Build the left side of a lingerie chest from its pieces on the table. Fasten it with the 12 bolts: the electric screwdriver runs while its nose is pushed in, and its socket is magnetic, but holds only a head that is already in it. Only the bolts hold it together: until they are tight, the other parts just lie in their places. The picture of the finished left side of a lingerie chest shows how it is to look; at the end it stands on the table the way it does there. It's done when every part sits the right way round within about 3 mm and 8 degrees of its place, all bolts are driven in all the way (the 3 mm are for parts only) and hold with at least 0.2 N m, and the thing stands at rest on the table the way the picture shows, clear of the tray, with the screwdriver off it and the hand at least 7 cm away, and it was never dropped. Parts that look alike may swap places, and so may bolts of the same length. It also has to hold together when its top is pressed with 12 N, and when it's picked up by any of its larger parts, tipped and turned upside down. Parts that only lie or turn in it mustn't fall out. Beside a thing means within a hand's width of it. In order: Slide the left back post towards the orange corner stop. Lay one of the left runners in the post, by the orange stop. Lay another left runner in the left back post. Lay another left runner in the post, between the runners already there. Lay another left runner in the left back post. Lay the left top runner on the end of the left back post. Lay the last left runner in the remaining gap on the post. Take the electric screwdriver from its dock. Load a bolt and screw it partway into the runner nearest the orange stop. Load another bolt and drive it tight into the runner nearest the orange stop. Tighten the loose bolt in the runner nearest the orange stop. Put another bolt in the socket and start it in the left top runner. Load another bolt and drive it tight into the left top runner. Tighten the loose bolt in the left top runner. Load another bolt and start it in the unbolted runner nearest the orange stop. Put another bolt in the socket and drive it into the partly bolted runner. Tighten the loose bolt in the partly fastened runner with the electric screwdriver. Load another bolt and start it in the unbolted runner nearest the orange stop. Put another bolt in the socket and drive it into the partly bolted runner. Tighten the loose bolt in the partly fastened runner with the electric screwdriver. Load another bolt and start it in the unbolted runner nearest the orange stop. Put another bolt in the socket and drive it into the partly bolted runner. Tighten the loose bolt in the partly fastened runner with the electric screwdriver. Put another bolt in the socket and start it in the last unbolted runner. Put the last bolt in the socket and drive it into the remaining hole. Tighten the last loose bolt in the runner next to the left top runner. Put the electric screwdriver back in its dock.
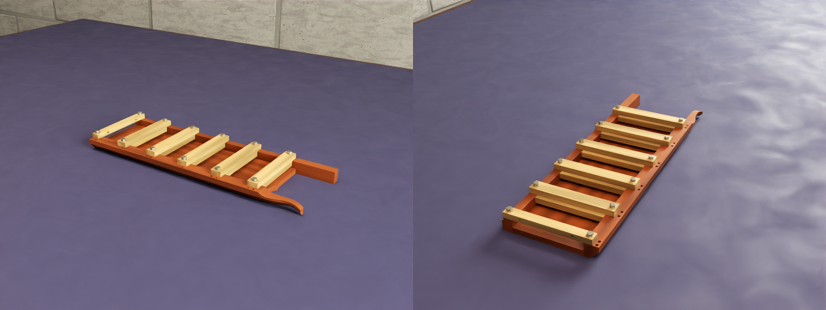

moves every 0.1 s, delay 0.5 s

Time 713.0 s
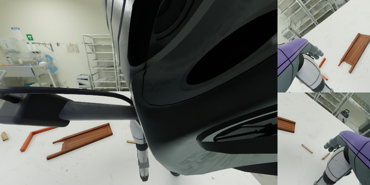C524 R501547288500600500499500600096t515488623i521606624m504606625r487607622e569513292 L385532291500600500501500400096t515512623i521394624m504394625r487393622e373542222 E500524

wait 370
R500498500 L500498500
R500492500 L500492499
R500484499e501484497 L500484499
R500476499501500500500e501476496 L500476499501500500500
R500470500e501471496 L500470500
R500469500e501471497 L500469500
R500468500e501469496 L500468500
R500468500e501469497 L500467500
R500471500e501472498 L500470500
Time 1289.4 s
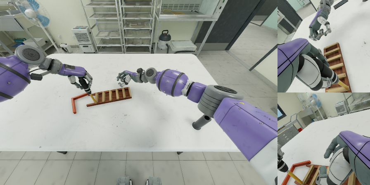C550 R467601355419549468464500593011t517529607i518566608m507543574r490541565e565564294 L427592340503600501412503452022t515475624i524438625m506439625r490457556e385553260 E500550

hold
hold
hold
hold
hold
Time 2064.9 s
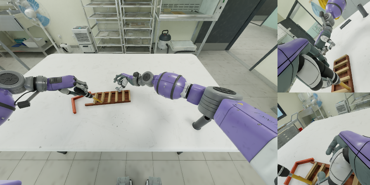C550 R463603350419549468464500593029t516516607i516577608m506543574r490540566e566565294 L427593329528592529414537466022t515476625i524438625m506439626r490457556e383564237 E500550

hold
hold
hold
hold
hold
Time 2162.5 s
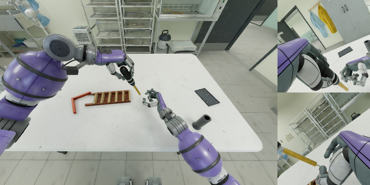C550 R504603331411526537536488593011t518529606i518566608m506543574r490540566e579601228 L483566329540591511415541467022t515475624i524438625m506439626r490457556e400567270 E500550

R484498499496498495500 L450511506501500499500
R491499499 L452515507
R497500500499499499500 L455519507
L462522504t501478493
R501500500500500500500 L470523502
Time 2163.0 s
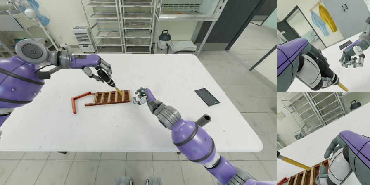C550 R491601329415546526529499596011t518529606i518566608m506543574r490540566e577601241 L457571333540591512415542467022t516475624i524438625m506439626r490457556e391565259 E500550

L479524500e498502493
L489522500
L496519500500499500500t501478494
L500513500
L501506500
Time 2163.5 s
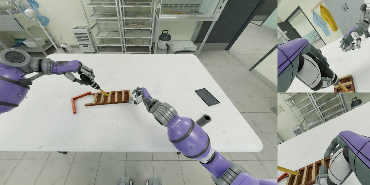C550 R489601329416549524527500596011t518529606i518566608m506543574r490540566e575601243 L436581335541590512416543467022t515475624i524438625m506439626r490457556e389566253 E500550

L500501500
hold
hold
hold
hold
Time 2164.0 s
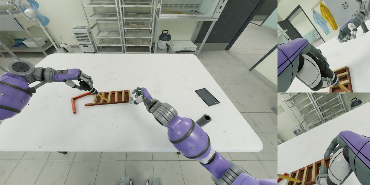C550 R490603327416549525528500596011t518529606i518566608m506543574r490540566e575603242 L434592334542590513416543467022t515475624i524438625m506439626r490457556e389570251 E500550

hold
hold
hold
hold
hold
hold
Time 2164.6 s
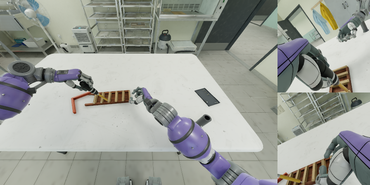C550 R489601329416549524528500596011t518529606i518566608m506543574r490540566e575601243 L433590335541590513416543467022t515475624i524438625m506439625r490457556e389568252 E500550

hold
hold
hold
hold
hold
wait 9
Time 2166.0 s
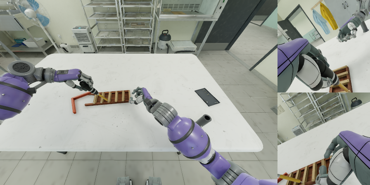C550 R489601329416549524528500596011t518529606i518566608m506543574r490540566e575601243 L433590335541590513416543467022t515475624i524438625m506439625r490457556e389568252 E500550

hold
hold
hold
hold
hold
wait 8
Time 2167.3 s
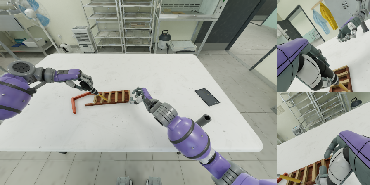C550 R489601329416549524528500596011t518529606i518566608m506543574r490540566e575601243 L433590335541590513416543467022t515475624i524438625m506439625r490457556e389568252 E500550

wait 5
L499500499
L499501498
hold
L499500499
L499500499
L499502499
L500503500m500511496
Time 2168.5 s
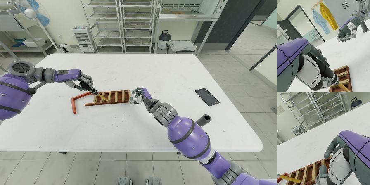C550 R489601329416549524528500596011t518529606i518566608m506543574r490540566e575601243 L433590335541590513416543467022t515475624i524438625m506439625r490457556e389568251 E500550

hold
hold
Lm499511495
hold
hold
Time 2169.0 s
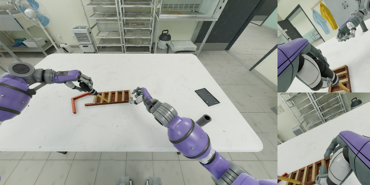C550 R489601329416549524528500596011t518529606i518566608m506543574r490540566e575601243 L433591334541590513416543467022t515475624i524438625m506439626r490457556e389568251 E500550

hold
hold
hold
hold
hold
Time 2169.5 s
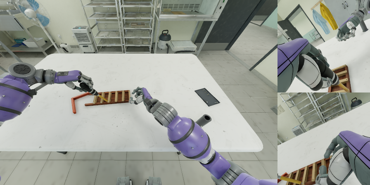C550 R489601329416549524528500596011t518529606i518566608m506543574r490540566e575601243 L433591334541590513416543467022t515476624i524438625m506439626r490457556e389568251 E500550

hold
hold
hold
hold
hold
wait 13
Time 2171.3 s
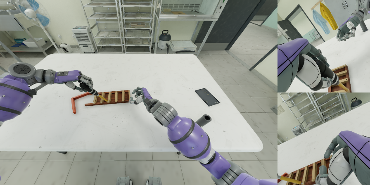C550 R489601329416549524528500596011t518529606i518566608m506543574r490540566e575601243 L433591334541590513416543467022t515476624i524438625m506439626r490457556e389568251 E500550

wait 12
L504498502499500503500
L512495505497500508500
L519493507496500511500
L522494508495500513500
L522496508495500513500
L522497508495500513500
L522498507495500512500
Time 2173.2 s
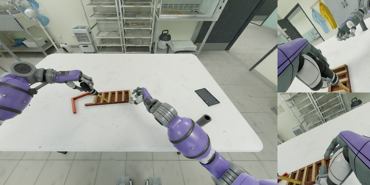C550 R489601329416549524528500596011t518529606i518566608m506543574r490540566e575601243 L435591335537592511414538466022t515476624i524438625m506439626r490457556e389567253 E500550

R500500500 L522497508495500512500
L517498506496500510500
hold
hold
L499499500
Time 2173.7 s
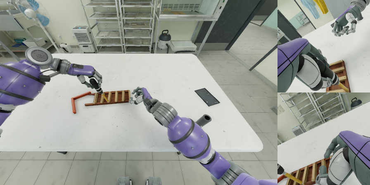C550 R489601329416549524528500596011t518529606i518566608m506543574r490540566e575601243 L445589339515599502408515464022t515476624i524438625m506439626r490457556e393564264 E500550

hold
hold
hold
hold
hold
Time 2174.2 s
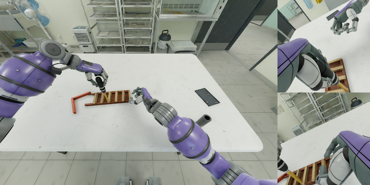C550 R490603327416549525528500596011t518529606i518566608m506543574r490540566e575603242 L449591340506600499407505464022t515476624i524438625m506439626r490457556e397565269 E500550

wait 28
Lt500478493
hold
hold
Lt501478494
Lt502478494
hold
L499499500
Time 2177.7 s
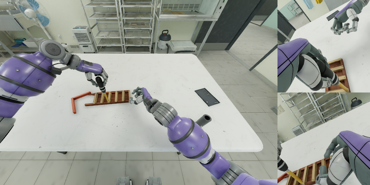C550 R489601329416549524528500596011t518529606i518566608m506543574r490540566e575601243 L449589341506600499407505463022t514475624i524438625m506439626r490457556e397563270 E500550

hold
hold
L500501500
L500502500
L500502500
Lt503478494
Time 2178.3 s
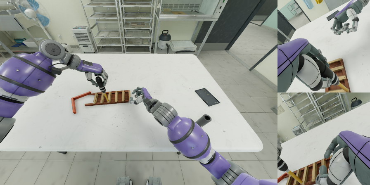C550 R489601329416549524528500596011t518529606i518566608m506543574r490540566e575601243 L448589341506600499407505463022t514475624i524438625m506439626r490457556e396563270 E500550

hold
hold
Lt502478494
hold
hold
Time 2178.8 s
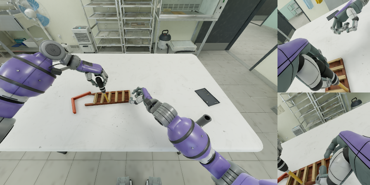C550 R489601329416549524528500596011t518529606i518566608m506543574r490540566e575601243 L448589341506600499407505463022t514475624i524438625m506439626r490457556e397563270 E500550

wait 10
Li498510496
hold
hold
hold
hold
hold
hold
hold
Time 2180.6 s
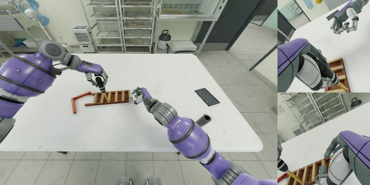C550 R489601329416549524528500596011t518529606i518566608m506543574r490540566e575601243 L448589341506600499407505463022t515475624i523438625m506439626r490457556e397563270 E500550

hold
hold
Lt501478494
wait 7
L500499500
L500497501
hold
hold
L501499500
hold
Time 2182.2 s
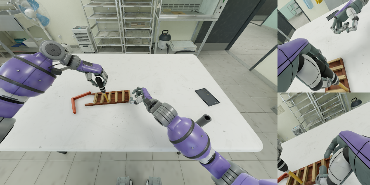C550 R489601329416549524528500596011t518529606i518566608m506543574r490540566e575601243 L448589341506600499407505463022t515475624i523438625m506439626r490457556e397563270 E500550

L500500500
L500502500
hold
hold
hold
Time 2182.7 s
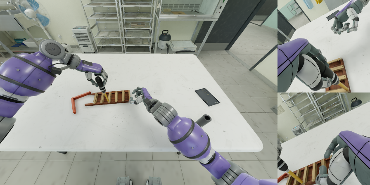C550 R489601329416549524528500596011t518529606i518566608m506543574r490540566e575601243 L448589341506600499407505463022t515476624i523438625m506439626r490457556e397563270 E500550

Li499509497
hold
hold
hold
hold
hold
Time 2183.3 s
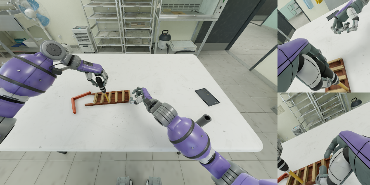C550 R489601329416549524528500596011t518529606i518566608m506543574r490540566e575601243 L449589341506600499407505463022t515476624i523438625m506439626r490457556e397563270 E500550

hold
Lt502478494
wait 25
L500499500
L499498499
Lt503477494
L498499499
hold
Lt501478493i498510497
L500501500
L500503500
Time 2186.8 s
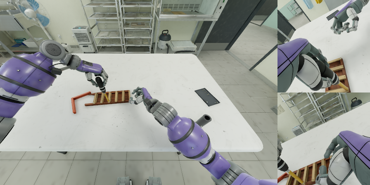C550 R490603328416549525528500596011t518529606i518566608m506543574r490540566e575603242 L449592340506600499407505464022t515476624i524438625m506439626r490457556e397565269 E500550

hold
L500502500t501478494
hold
hold
Lt500478494
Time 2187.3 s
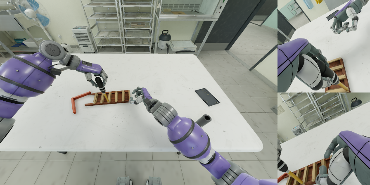C550 R489601329416549524528500596011t518529606i518566608m506543574r490540566e575601243 L448590341506600499407505463022t516475624i524438625m506439626r490457556e396563269 E500550

hold
hold
hold
hold
hold
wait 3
